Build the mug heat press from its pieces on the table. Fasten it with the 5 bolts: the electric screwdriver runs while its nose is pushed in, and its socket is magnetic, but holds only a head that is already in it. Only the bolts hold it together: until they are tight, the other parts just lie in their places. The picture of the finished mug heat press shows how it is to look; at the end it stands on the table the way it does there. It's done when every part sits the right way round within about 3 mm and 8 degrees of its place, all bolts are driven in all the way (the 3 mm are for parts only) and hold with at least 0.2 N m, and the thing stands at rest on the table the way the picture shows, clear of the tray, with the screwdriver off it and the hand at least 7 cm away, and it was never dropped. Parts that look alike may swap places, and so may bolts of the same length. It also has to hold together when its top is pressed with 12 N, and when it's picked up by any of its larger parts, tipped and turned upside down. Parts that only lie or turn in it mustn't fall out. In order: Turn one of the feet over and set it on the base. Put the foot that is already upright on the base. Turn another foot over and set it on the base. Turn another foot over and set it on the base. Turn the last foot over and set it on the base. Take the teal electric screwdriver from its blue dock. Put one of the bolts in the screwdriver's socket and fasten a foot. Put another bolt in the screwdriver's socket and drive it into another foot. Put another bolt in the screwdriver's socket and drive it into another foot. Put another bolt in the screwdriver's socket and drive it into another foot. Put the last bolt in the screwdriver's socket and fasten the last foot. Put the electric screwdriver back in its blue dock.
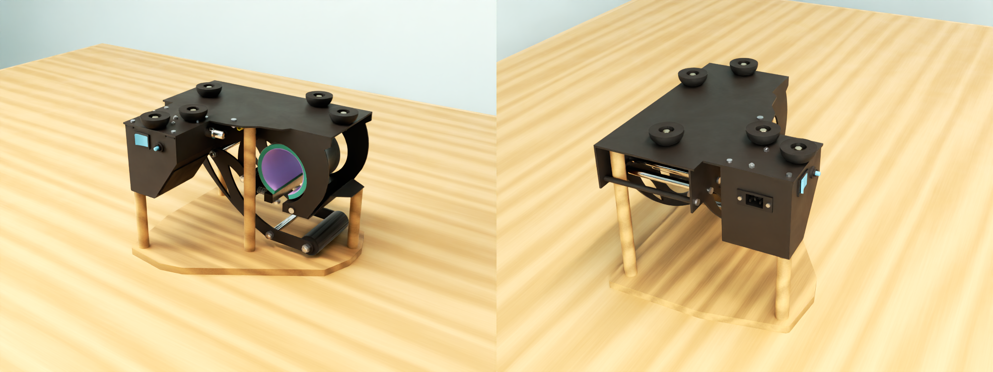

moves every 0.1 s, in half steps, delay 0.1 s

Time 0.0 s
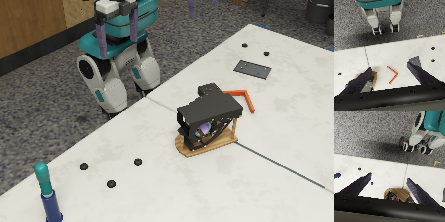C539 R466664539500600502564499577128e393603558 L539658603500600500562500578128e558605674

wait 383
R498500500 B500500497
R492500498500502500500 L496500494500502500500 B500500490
R482500499500504500500 L489500488500504500500 B500500482
R472500497500506500500 L483500483500506500500 B500500474
R468500498500506500500 L481500481500506500500 B500500466
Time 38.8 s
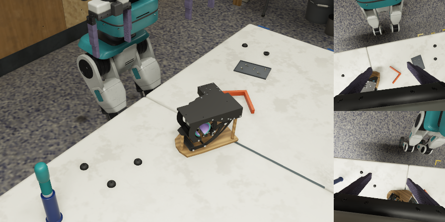C539 R458664538500600501568499573128e388604560 L535658599499600500566501575128e557605670

R468500500500506500500 L481500479500508500500 B500500458
R468502501500508500500 L481500481500508500500 B500500452
R468500503500508500500 L481500485500506500500 B500500446
R472500503500506502500 L481500487500506500500 B500500439
R474500505500504502500 L481500487 B500500434
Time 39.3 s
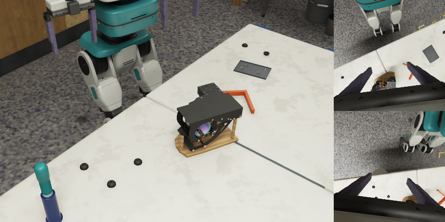C539 R425664541501600501584498554128e363612574 L515658581499600500583501556128e550606648

R476500507500504500500 L481500489498504498500 B500500430
R478500507500504500500 L486500493498506498500 B500500426
R482500507502504502500 L486500495 B500500423
R486500507502504502500e494520498 L488500497500502502500 B500500420
R488500507 L492500498500502502500 B500500419
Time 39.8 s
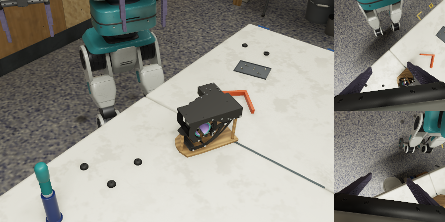C539 R384664557501600501597498525128e336620604 L482658566500600500596500527128e535606620

R492500506500502500500 L492500498500502500500 B500500418
B500500419
B500500420
R502498498e502498496 L504500500 B500500422
R504498496 L506500500 B500500424
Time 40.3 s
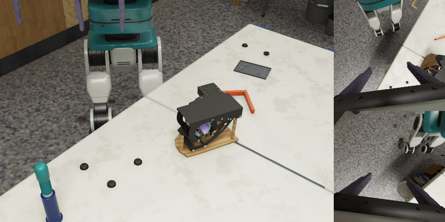C539 R351664585502600501600498493128e319624644 L446659562500600501600500495128e513606597

R506500494500498502500 L508500500 B500500428
R508500492500496502500 L510500500500498500500 B500500432
R509500488 L512500497500496500500e514492501 B500500437
R509500484500496500500 L514500497500496500500 B500500442
R511500481500494500500 L518500495500496500500 B500500449
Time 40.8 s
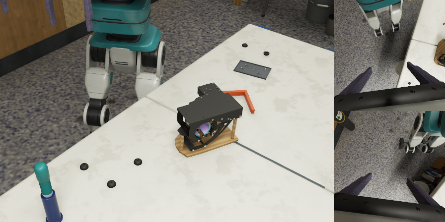C539 R333664611501600500595499469128e317620679 L420658567500600501596500471128e493606583

R511500479500494500500 L520500493500494500500 B500500455
R511498475500496500500 L522500491500494500500 B500500463
R511500473500494500500 L524500491500494502500 B500500470
R513500471500492500500 L524500491500494502500 B500500478
R515500469500494500500 L524500489500492500500 B500500486
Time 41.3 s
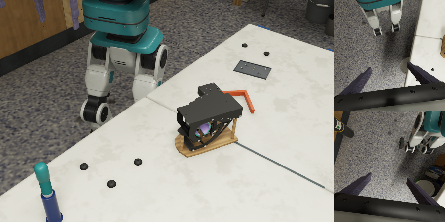C539 R328664623502600500592499460128e322612697 L411658570499600500593501462128e484606576

R513500469500494500500 L526500489500492500500
R513500471500494500500 L526500489500494500500 B507500499
R511498475498494500500 L520500491500496500500 B521500500
R505500482 L510502494502496498500 B536500500
R499504488e506490496 L502504492 B547500500
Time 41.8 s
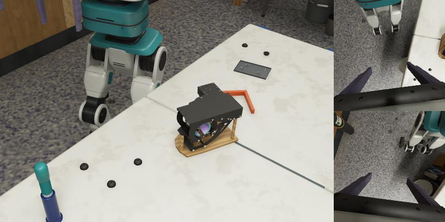C539 R329664613501600500593499464128e323605690 L413658564499600500594501466128e486606570

L502502496 B555500500
L502500500500500500500 B557500500
B554500500
B546500499
B535500499
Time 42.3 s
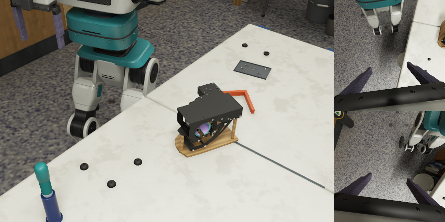C539 R318664584502600500593498464128e314603662 L403659535500600501594500467128e477606543

B520500500
B506500502
R504498500500498500500 L506498504 B500500507
R508498490500496500500 L512498499498498500500 B500500515
R511500473500494500500 L520500489500494500500 B503500525
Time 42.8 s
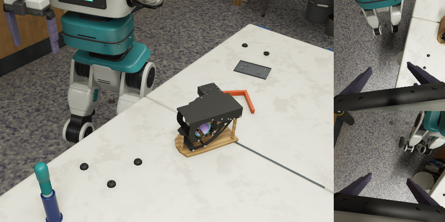C539 R317664576502600500594498466128e311603651 L403658528500600500595500468128e474606533

R516502465500492500500 L527502487500492500500 B506500535
R518500467500492500500 L532500491500492500500e532494499 B508500543
R519500469500492500500 L530500493500492500500 B508500550
R519500471500494500500 L526500497500492500500 B509501557
R521500475498494500500 L526500499502494500500 B509501564
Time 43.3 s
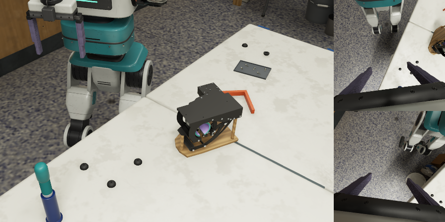C539 R332664546502600501599498488128e312598623 L426658519500600500600500490128e494605537

R521500477498494500500 L526500497502494500500 B510501569
R517500483500494500500 L520500501500494500500 B511500573
R513498487 L516500501500496500500 B512500577
R512500489498496500500 L514500501500496500500 B512501579
R512500491 L512500503 B511501580
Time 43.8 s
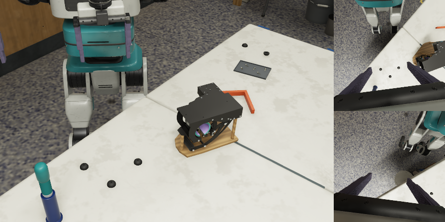C539 R364664510501600502598499521128e322595579 L462658515499600500597501523128e522605551

R510500498 B511501580
B511501579
R498500500 B512501577
R494500500 L496500498 B511501573
R490500502500502500500 L494500496500502500500 B510501569
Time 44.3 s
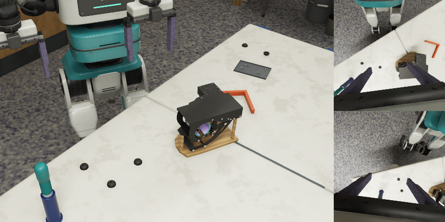C539 R404664487501600501587499550128e344595539 L495658522499600500585501552128e543606575

R484500505 L490500494500504500500 B509500564
R480498503500504500500 L486500491500504500500 B509500558
R476500503500506500500 L483500487500504500500 B508500551
R474502503500506500500 L483500487500506500500 B506500543
R470500505500506498500 L481500487500506498500 B505500535
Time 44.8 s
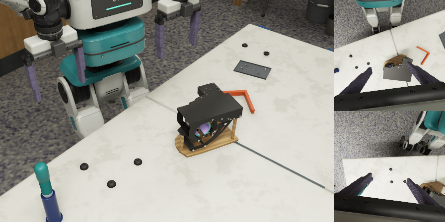C539 R431665479500600501576499565128e364596516 L515659530499600500574501567128e550606593

R466498504500508498500 L477498483500508498500 B504501526
R464500502500508500500 L479498479500508500500 B502500517
R464500502500508500500 L479500479500508500500
R462500504500508500500 L475500481500508500500e479494481
R468500503500506500500 L479500485500506500500
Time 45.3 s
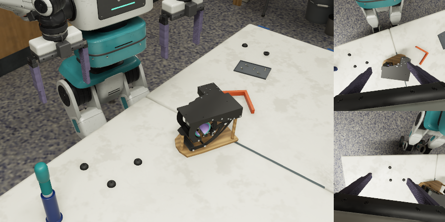C539 R432664478501600501576498565128e365600510 L515658529499600500574500567128e548606595

R482500503 L490500490
R494500500
hold
hold
hold
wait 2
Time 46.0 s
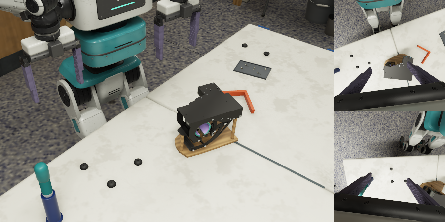C539 R428664478501600501577498564128e360603512 L513658528499600500576501565128e545605593

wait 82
R500502502502502498460 L504502508500500500460
R500506504504506496460 L513510525500498500460
R502510508508514492460 L524516543500496500460
R505514512511520487460 L535522556500494500460
R507518514513524485460 L541528566500494500460
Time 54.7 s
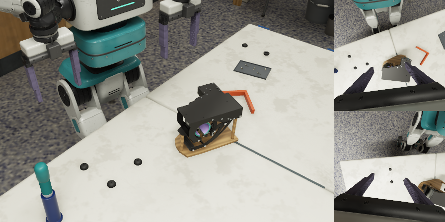C539 R428666479505600504580494559099e359605511 L516660533499600500575501567103e550606598

R509520516515528483460 L544532576502492500460e552514574
R511520516517528483460 L546536582502492500480
R513520515519526483460 L546536584502492500500
R515520517521526485477 L546534582502492502500
R517518517521526485500 L544532580502492500500
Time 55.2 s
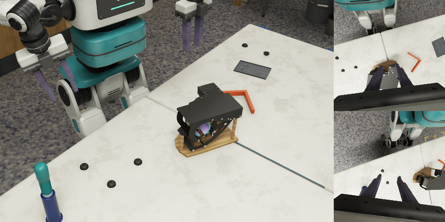C539 R431671483522596516590473535048e352616511 L528669554500600499570501572044e564611618

R519518517521526485500 L544532582502492500500e522524589
R521514517521524485500 L548532582502492500500
R523512519523524487506 L552532582502492500500
R527510519523524487514 L550532584502492500500
R529510519523524487500 L548532586502492500500
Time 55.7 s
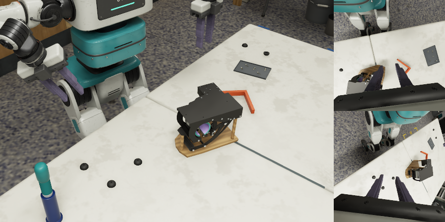C539 R436675488541587528590456505044e348631510 L541678576499600499564501577044e570620644

R529506521525522487500 L546534582502494500500
R531504521527520487500 L546536580502494500500
R533504520528520489497 L548536580502492498500
R535504520528520489500 L548536580502492498500
R537502520529518489500 L548534582502492500500
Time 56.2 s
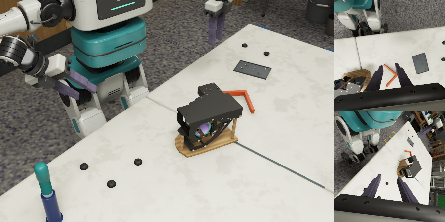C539 R445677494557573538582448475058e347645511 L554688599499600499559501581044e567633671

R539500522532518491500 L548532580500492500500
R539498522532518493500 L548532580500492498500
R541496524532516493500 L546532580502492498500
R541496522532514493500e504506498 L544532580502492500500e447534557
R541494522534514492500e510532496 L546534582502492500500
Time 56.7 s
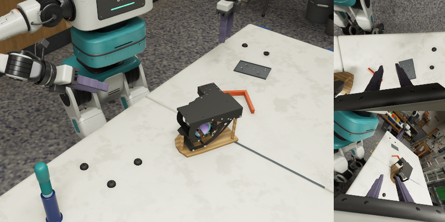C539 R456677500570555546571454447044e347649511 L567697621499600499552501585044e553644693

R541492524534512494500 L548534580502492498500
R541490526534512496500 L548534580502492498500
R543488526534510496500 L548532582500492498500
R543488526536508498500 L546532582500492500500e457516526
R541490526536508500500 L546532580502492500500
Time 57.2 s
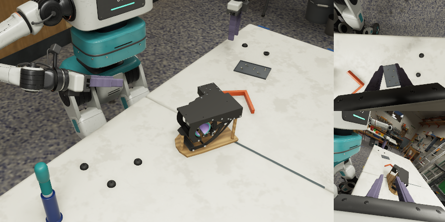C539 R467675508577536552562471427044e351659509 L580707643499600499546501589044e539651705

R541492528536508500500 L546534580502492498500
R539492530536506502500 L548534580502492498500e476508511
R540490532536504504500 L548534580500492498500
R542488532534502504500 L548536578500492498500
R540490532534500506500 L546538580502492498500e498504502
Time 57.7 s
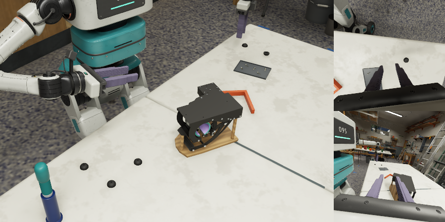C539 R479672516580518557558500419044e357669508 L593716665499600499539501592044e531653709

R540490534536500508500 L546538574502492498500
R540490536537500510500 L537538560
R536492538533500510500 L522540533
R534494538533498512500 L506536510502498500500
R534494538533496514500 L502518498
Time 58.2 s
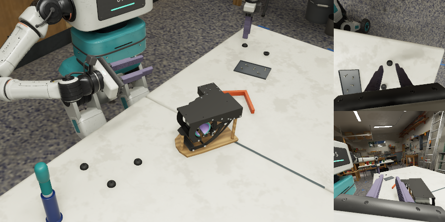C539 R489669526579505561557532424044e366678506 L603727683499600499534501594044e532654709

R534494534527498513500 L500504498500500498500
R531498531514500507500
R527500525506500502500 L500500500
hold
R504500502
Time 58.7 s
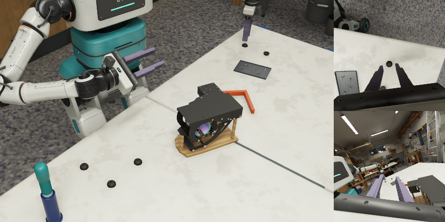C539 R498668535577499564555551434044e374682504 L603729683500600500534500594044e532653708

hold
hold
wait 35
L500504500
L500516500
L498528500e502508496
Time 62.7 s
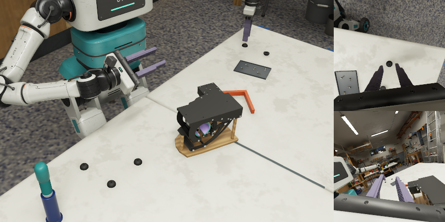C539 R499668535577499563555551434044e374683504 L603730683500600500534500594044e532654708

L498538500
L498538500
L500530500
L500518500
hold
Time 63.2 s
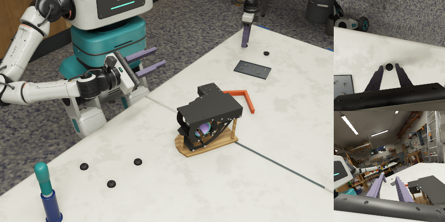C539 R499668535577499563555551434044e374682504 L603739683499600500534500594044e533655707

hold
L500500500500500500481
hold
hold
hold
hold
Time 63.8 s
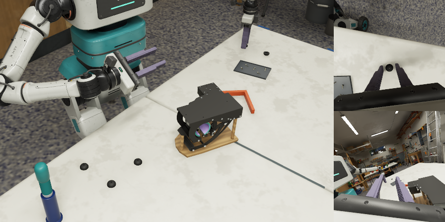C539 R499668535577499563555551434044e374682504 L602740683500600500534500594043e533655707

hold
hold
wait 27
L500492500
L500474500
L498458492498500502500
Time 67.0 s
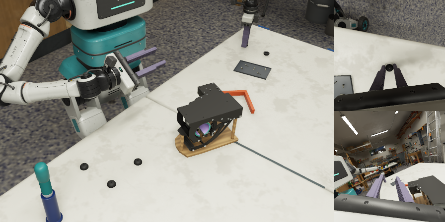C539 R499668535577499563555551434044e374682504 L602738683500600500534500594028e533655708

L490450466494500506500e504500498
L485448441491500512500
L482448421489500517500
L480448411487500519500
L482448407485500519500
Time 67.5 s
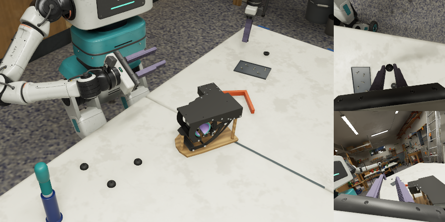C539 R499668535577499563555551434044e374682504 L599724669490599492533511594028e536653706

L482448407483500519500e541492474
L482448407483500519500
L480446407483500519500
L481446403483500519500
L481448403485500519500
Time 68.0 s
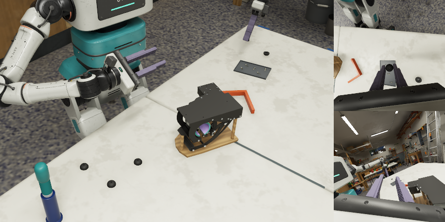C539 R499668535577499563555551434044e374683504 L594710643473594478530530591028e547649699

L482446405485500519500
L482446407483500519500
L480446407483500519500
L480448407485500519500
L480448409485500519500
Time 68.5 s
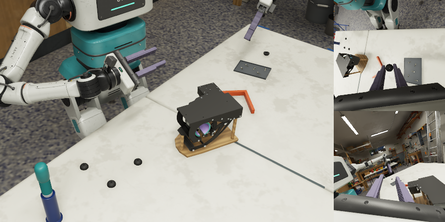C539 R499668535577499563555551434044e374683504 L588695617457583465523547585028e557643688

L480448409483500519500e528472457
L478448407483498519500
L474448407483498519500
L468448409483500519500
L458452414483500519500e514484465
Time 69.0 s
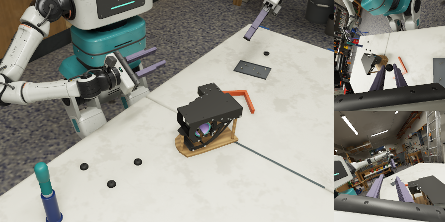C539 R499668535577499563555551434044e374682504 L581681591444568454513563577028e565636676

L444462417481500521500
L432468421481500521500
L419478430483500521500
L411486438483498521500
L407490446483498519500
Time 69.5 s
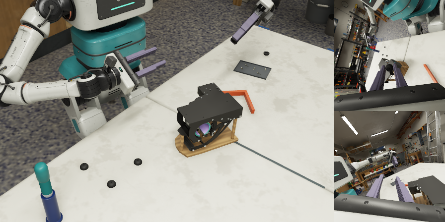C539 R499668535577499563555551434044e374682504 L563672569432548445499575566028e568635669

L408492454483500519500
L410494458483500519500
L414496458485498517500e502534498
Re500496498 L414494456485498517500
L410494456485500517500e503558486
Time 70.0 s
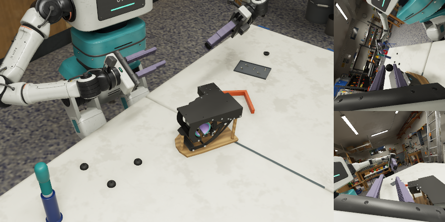C539 R499668535577499563555551434044e374683504 L538671556426527439485583554028e568640669

L410494454483500517500
L410494452483500519500
L410492454485500519500
L412496458485498517500e496572462
L428498463488498511500e492564462
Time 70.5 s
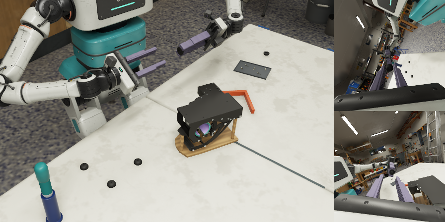C539 R499668535577499563555551434044e374682504 L513669543423505437470586543028e569656662

L449500470494500504500
L473498481e497522480
hold
L500500500
hold
